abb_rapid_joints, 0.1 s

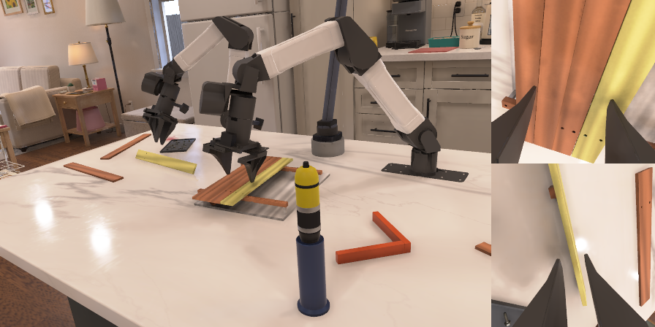R joints -64 -13 137 35 62 37, 259 -472 67, 57 -8 -82, 82 -8 57, 22. L joints 42 37 70 59 90 49, 384 -35 59, 19 -17 -97, -11 98 -19, 66. Camera 1110 585 411, -73 -60 -32, -61 79 -10
T_ROB_R: MoveAbsJ [-64.2,-13.2,136.7,35.2,61.6,37.2], vmax, fine, tool0;
T_ROB_R: g_MoveTo 21.7;
T_ROB_L: MoveAbsJ [41.9,37.0,69.7,58.6,90.0,49.1], vmax, fine, tool0;
T_ROB_L: g_MoveTo 66.0;

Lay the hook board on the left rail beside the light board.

T_ROB_R: MoveAbsJ [-61.9,-10.3,138.5,30.0,62.2,39.6], vmax, fine, tool0;
